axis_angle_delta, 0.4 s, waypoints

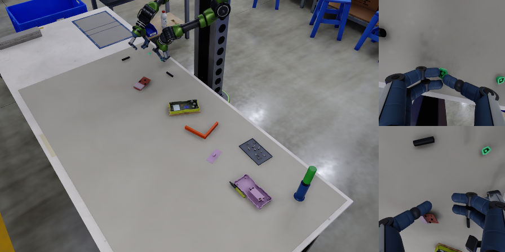R 458 -19 881, 15 10 -98, -99 0 -15, 34, tips 0 -26 130, 12 25 131, -12 25 130. L 334 48 787, 1 -4 -100, 22 -97 4, 1, tips 0 10 129, 12 -12 131, -12 -5 130. Base. Camera 1227 1579 1995, -41 -56 -73, -81 59 0

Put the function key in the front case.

right position: 0.0 0.0 0.0; gripper: 3.3; thumb: 0.0 0.0 0.0; index: 0.0 0.0 0.0; middle: 0.0 0.0 0.0
left position: 1.8 5.3 3.2; rotation: 0.12 -0.03 0.99 7.3; gripper: 0.0; thumb: 0.0 -0.3 -0.2; index: 0.0 0.4 -0.2; middle: 0.0 -0.1 0.0
base: 0.0 0.0 0.0
